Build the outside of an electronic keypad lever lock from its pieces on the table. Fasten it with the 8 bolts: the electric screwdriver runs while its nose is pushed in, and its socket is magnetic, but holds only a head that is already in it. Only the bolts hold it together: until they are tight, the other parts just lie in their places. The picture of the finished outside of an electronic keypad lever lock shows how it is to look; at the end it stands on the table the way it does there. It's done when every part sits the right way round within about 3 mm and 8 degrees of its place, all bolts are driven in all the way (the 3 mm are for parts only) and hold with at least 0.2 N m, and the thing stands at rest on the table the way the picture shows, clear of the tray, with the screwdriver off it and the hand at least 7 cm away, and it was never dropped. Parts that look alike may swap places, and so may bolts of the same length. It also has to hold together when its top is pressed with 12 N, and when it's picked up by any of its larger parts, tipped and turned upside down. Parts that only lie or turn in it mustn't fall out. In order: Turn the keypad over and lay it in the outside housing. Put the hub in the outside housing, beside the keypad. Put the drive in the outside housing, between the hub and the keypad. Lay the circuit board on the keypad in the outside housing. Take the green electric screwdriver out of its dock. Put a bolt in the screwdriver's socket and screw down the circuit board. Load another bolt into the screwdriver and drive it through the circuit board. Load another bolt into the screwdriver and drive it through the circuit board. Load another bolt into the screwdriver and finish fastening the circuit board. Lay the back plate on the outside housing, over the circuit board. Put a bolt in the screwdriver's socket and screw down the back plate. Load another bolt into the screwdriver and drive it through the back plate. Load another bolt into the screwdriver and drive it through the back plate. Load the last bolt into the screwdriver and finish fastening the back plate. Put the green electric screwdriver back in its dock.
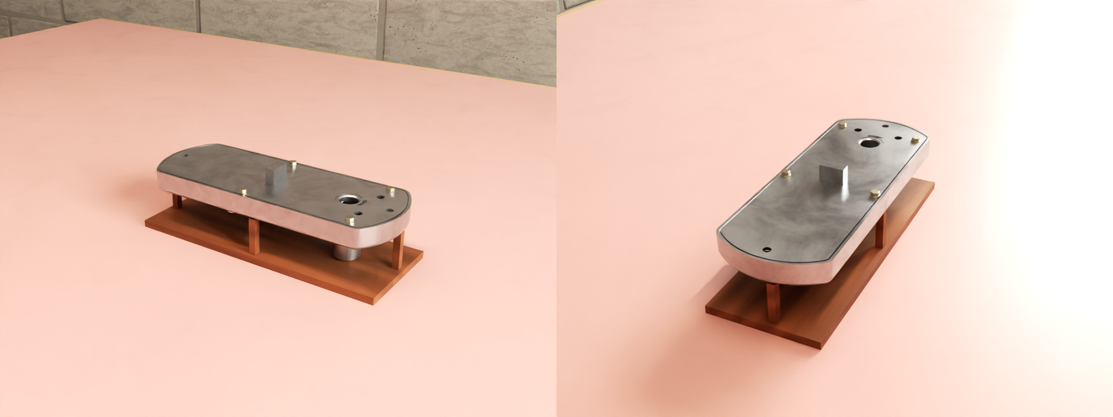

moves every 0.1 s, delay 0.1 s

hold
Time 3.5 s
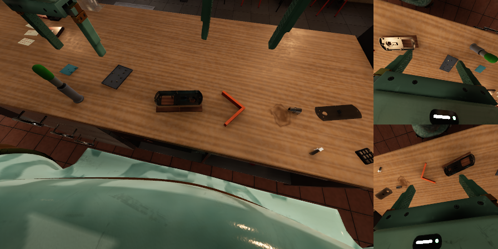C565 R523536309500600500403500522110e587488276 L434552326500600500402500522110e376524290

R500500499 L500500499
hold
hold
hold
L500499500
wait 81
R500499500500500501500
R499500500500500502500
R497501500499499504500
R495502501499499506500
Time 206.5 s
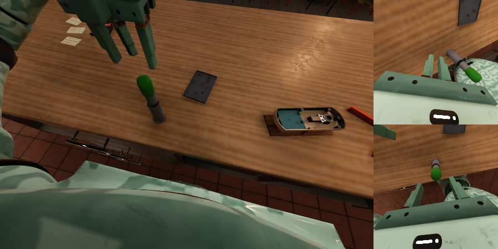C565 R474544304500600500597500478064e543503287 L457566342521593470561463430013e397538309

L484496505501511498500e493474494
R501500499500500500504 L490497502501506499500e496481496
L495499501501503500500
hold
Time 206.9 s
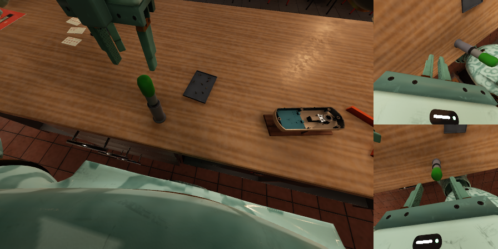C565 R474545305500600500598500478068e544504288 L449565345518593468546463419013e394528307

R500499499
hold
hold
R500500499500500500503
hold
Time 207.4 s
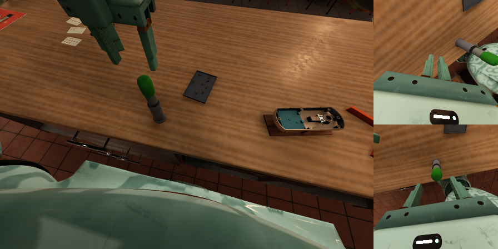C565 R474545305500600500597500478068e544504288 L449565345518593468545463419013e394528307

R500499500500500500494
R500499500
hold
hold
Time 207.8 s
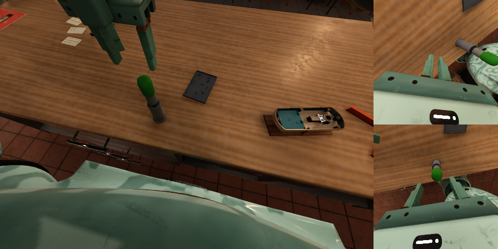C565 R474545305500600500597500478065e543504288 L449565345518593468545463419013e394528307

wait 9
R500501499
R501505499
R502511498
R502519498
R501526499
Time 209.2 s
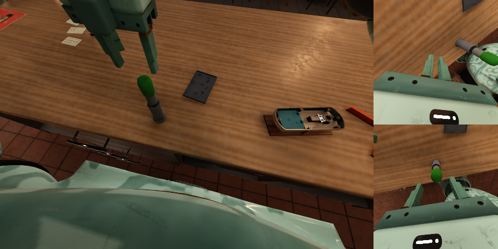C565 R475548304500600500598500478065e544505289 L449565345518593468545463419013e394528307

R501530499
R501531499
R500530499
R500526499
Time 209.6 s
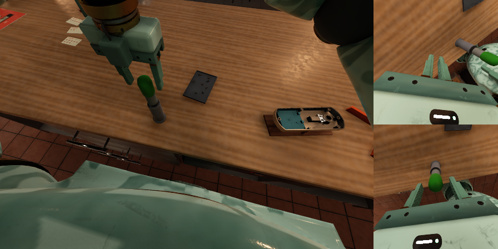C565 R475559304500600500597500478065e546514292 L449565345518593468545463419013e394528307

R500520499
R500512500e501513503
R500506500
hold
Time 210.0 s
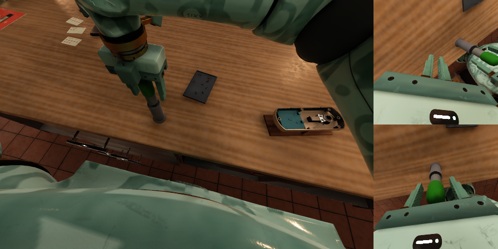C565 R475569304500600500597500478065e547521293 L449565345518593468545463419013e394528307

R500500499
R500500499500500500460
R500500500500500500460 L500500500
R500499499500500500460
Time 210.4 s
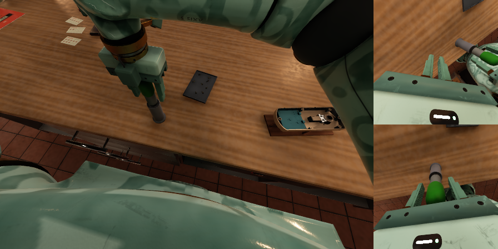C565 R475570304500600500598500478060e546521293 L449564345518593468545463419013e394528307

R500499499500500500490
R500499499500500500490
R500499499500500500490
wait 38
R500498499
R500497499
R500492499
R500485500
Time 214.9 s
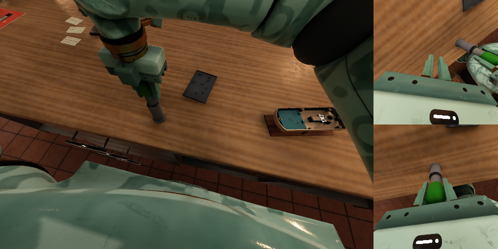C565 R475570304500600500597500478035e546521293 L448564345518593468545463419013e394528307

R499477500
R500469499
R500464498
R500461498
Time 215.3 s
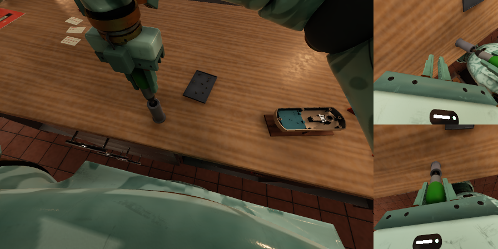C565 R475560304500600500597500478035e546514291 L448564345518593468545463419013e394528307

R500459499
R500458499
R500461500
R500464500
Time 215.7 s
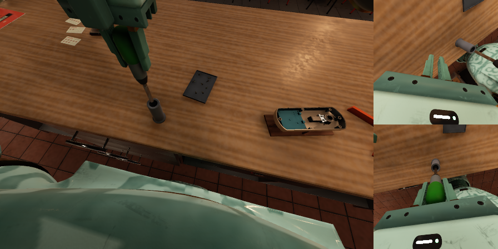C565 R475545304500600500597500478035e544502287 L448564345518593468545463419013e394528307

R500472500
R500482499
R500491499
R500496499
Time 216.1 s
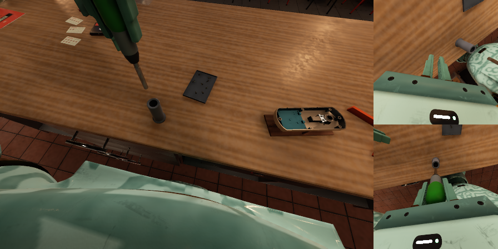C565 R475531304500600500598500478035e542495283 L448564345518593468545463419013e394528307

hold
hold
hold
B500499500
B500491500
